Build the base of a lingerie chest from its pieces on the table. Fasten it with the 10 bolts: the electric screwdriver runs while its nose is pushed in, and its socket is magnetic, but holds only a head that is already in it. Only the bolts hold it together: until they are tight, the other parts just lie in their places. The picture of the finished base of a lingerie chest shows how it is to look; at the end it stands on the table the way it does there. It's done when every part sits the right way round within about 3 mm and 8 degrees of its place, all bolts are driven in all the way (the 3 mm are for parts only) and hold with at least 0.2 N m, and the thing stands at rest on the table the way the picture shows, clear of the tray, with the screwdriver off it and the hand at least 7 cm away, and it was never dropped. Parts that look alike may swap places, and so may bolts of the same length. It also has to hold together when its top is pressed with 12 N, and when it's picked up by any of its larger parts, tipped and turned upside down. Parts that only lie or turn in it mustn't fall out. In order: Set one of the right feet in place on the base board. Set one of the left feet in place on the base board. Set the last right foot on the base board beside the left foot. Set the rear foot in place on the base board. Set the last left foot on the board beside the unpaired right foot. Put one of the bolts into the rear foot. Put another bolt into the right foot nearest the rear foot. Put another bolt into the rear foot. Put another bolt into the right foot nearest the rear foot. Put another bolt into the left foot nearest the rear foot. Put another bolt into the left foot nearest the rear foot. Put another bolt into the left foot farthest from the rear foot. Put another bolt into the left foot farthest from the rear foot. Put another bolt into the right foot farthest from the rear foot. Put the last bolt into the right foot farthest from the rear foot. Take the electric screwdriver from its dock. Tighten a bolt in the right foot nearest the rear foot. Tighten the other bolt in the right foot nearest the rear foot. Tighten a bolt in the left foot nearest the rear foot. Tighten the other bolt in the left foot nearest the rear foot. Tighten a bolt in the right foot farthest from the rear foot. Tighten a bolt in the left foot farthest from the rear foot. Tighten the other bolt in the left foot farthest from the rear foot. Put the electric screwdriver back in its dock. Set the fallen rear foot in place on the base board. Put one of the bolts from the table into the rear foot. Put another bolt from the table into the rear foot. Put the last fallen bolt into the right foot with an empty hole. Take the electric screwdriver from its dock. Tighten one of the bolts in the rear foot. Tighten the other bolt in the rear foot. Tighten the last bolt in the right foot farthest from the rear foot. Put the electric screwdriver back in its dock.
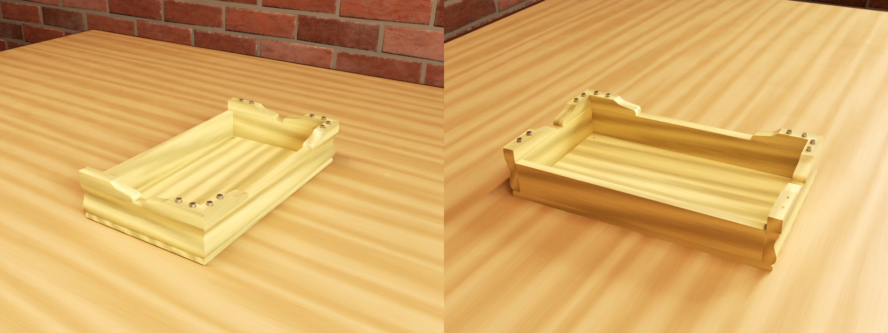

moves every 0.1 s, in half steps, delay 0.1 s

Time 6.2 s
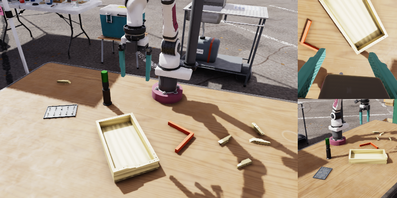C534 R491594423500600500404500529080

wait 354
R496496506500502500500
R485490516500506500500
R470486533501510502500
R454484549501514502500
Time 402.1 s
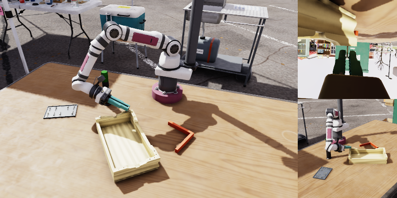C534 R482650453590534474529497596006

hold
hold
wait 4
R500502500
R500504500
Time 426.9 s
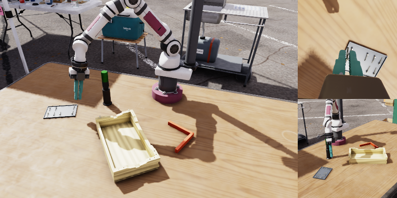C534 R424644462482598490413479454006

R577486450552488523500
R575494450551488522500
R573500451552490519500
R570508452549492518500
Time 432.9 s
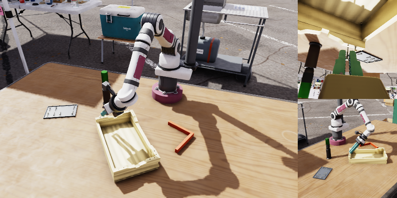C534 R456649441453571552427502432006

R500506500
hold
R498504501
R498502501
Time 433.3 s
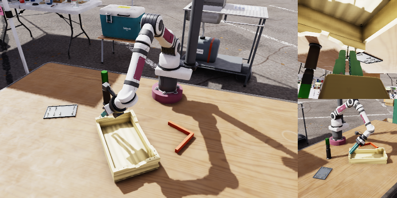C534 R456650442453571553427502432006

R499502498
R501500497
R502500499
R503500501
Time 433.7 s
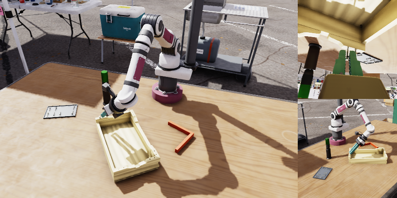C534 R456650441453571553427502432006

hold
R501502502
R498504501
hold
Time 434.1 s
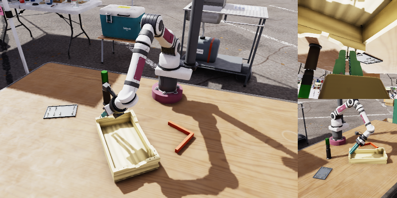C534 R456650442453571552427502432006

R500502500
hold
hold
hold
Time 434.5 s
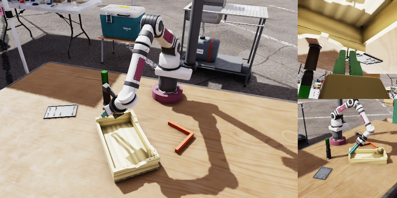C534 R456651442453571552427502432006

hold
R500502500
hold
R500504500
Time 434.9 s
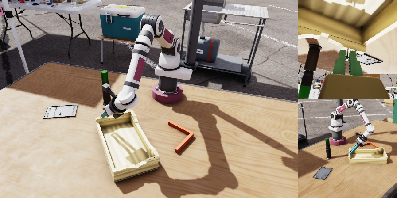C534 R456651442453571552427502432006

R500504500501500502505
hold
R499500498500500500500
R499500498
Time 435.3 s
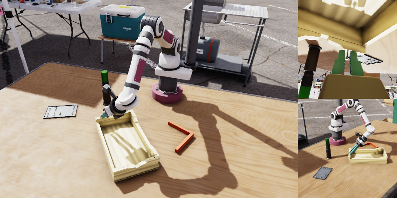C534 R456651442452570553427502432011

hold
hold
hold
hold
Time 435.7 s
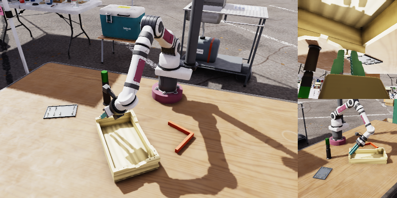C534 R456651441452570553427502432011

hold
hold
hold
hold
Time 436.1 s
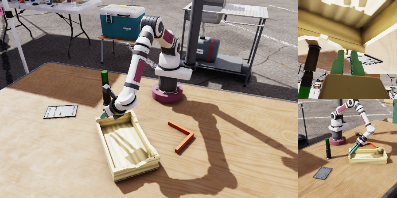C534 R456651441452570553427502432011

hold
hold
hold
hold
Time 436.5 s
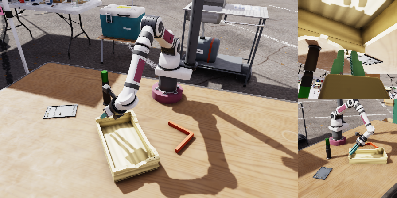C534 R456651441452570553427502432011

hold
hold
hold
hold
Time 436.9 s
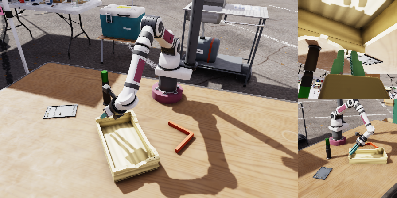C534 R456651441452570553427502432011

hold
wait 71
R500496500
R500492500
R495484504497500499500
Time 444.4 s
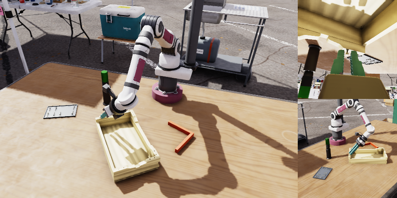C534 R456651441452570553427502432011

R488476507491502499500
R473470514482504498500
R456468521473504497504
R440472529464506496500
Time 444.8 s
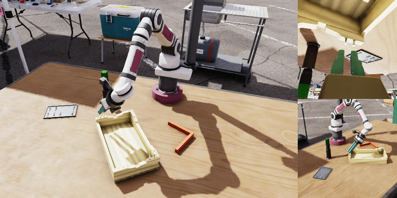C534 R452646443454576547426496433011

R426478536456510495500
R419486539452512492500
R415494541452512490500
R416500538453514488500
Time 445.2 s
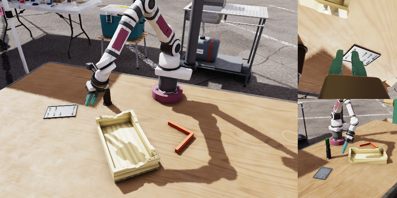C534 R437642451461589524421480442015

R414502539454514485500
R412504539454514485503
R413510541456514485500
R413516541455514483500
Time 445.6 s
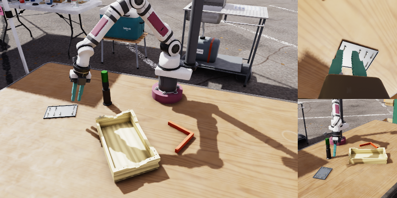C534 R419642459471596497413472459018

R414520539456514480497
R416526538456514478500
R422532536457514476500
R428540531459514475500
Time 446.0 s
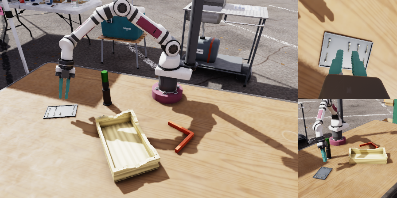C534 R402647467484594470406477477015

R436550524462512474500
R451552518468510478500
R467552515475508484500
R482542509483504489503
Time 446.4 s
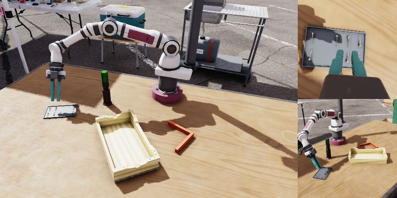C534 R390656473497586449401490489015

R493530503492502495500
R497518499
R499508498498500501497
R501502497500500500500
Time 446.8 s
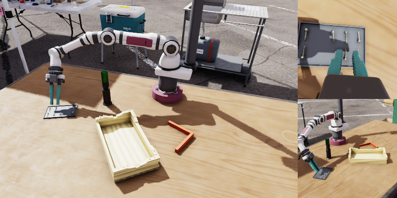C534 R388661474499583445401493491018

hold
hold
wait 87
R500502500
R501508502
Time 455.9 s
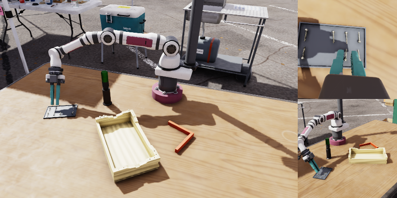C534 R388661473499583445401493491013

R499516503
R500522504
R500522504
R501518502
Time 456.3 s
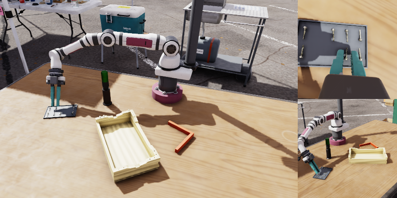C534 R388664474499583445401493490013

R500512500
hold
hold
R500504500500500500495
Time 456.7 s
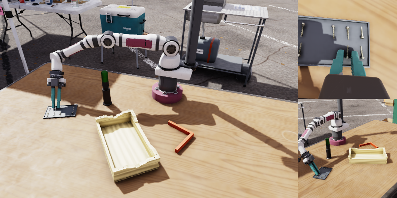C534 R388666474499583445401493491013

hold
R500504500500500500495
hold
R499502498500500500497
hold
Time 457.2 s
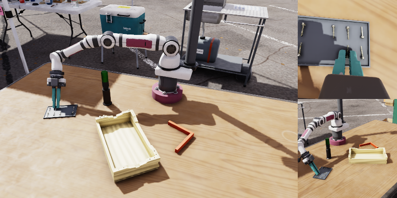C534 R388666474499583445401493491007

hold
hold
R500502500
hold
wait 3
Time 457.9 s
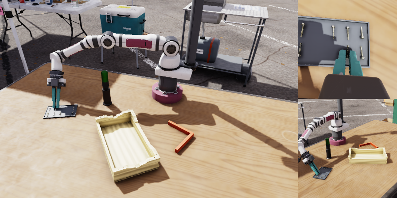C534 R388666474500583444401493491006

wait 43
R502494499502502499500
R504482500503502497500
R516464496508506488500
R529448493514510480500
R549438488519516471500
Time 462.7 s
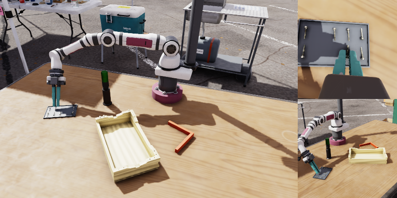C534 R390663474501585447400497493006

R567434485525522463500
R583438482531524458500
R594446478536526459500
R602456475538526460500
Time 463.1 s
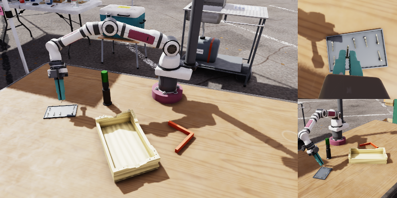C534 R402650471514590459402519508006

R605464473541526461500
R607470473542526463500
R609476472545528466500
R609482472546528468500
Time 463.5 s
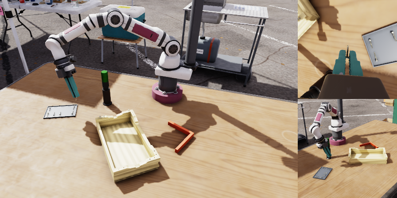C534 R423643465532593480414537535006

R611486471547526472500
R611492471548526474500
R609494472551526477500
R607500473552524478500
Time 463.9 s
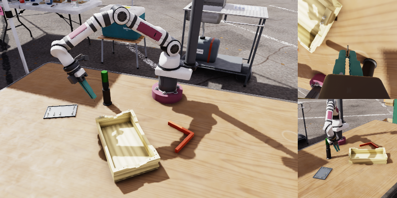C534 R445640459547588502430536562006

R607504473553524482500
R602514475552522485500
R592522476549518488500
R570526482540514492500
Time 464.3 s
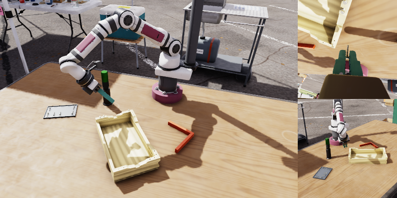C534 R466642454559577523446516583006

R551526487528510494500
R527522492516506496500
R511516496507504497500
hold
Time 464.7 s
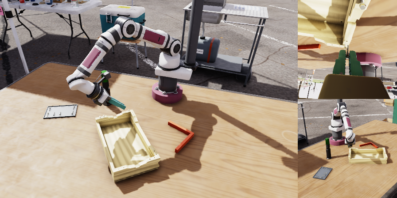C534 R477647451564569535452500588006

hold
R500500500
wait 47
R502502499
R502506499
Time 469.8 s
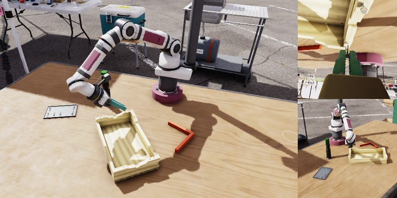C534 R477648451565568535453500588006

R502508499
R500506500
R500504500
hold
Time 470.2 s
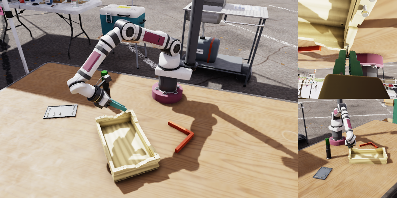C534 R477649451565568535453500588006

R500504500
R498502501
hold
hold
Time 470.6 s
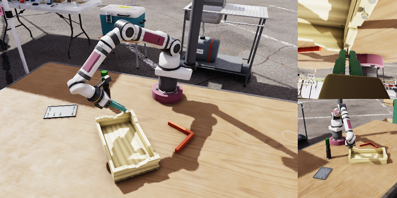C534 R477649451565568535453500588006

R499500498
R501500497
R501502497
R500504500
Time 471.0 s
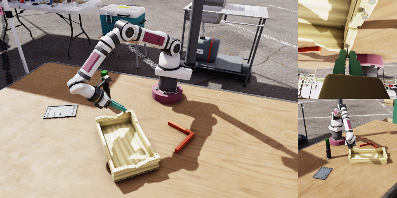C534 R477649451565568535453500588006

R498504501
hold
hold
hold
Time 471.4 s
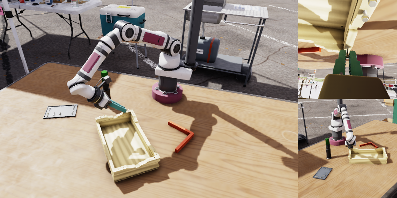C534 R477650451565568535453500588006

hold
hold
R500502500
R500504500
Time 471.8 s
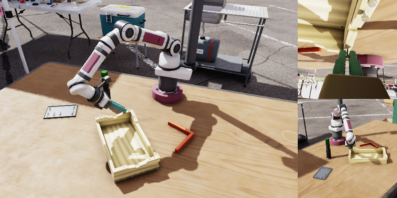C534 R477650451565568535453500588006

R500504500
R500504500500500500505
hold
hold
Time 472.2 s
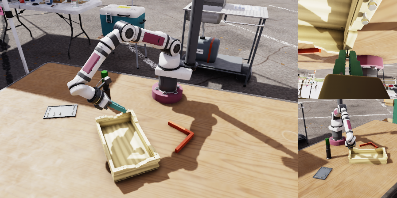C534 R477651451565568535453500588007

hold
hold
hold
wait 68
R498494501
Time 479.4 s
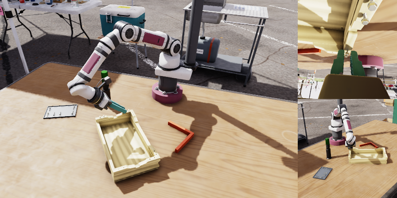C534 R477651451565568535453500588011

R496486501497498499500
R487476505487496499500
R476468509476492498504
R457464516461488500500
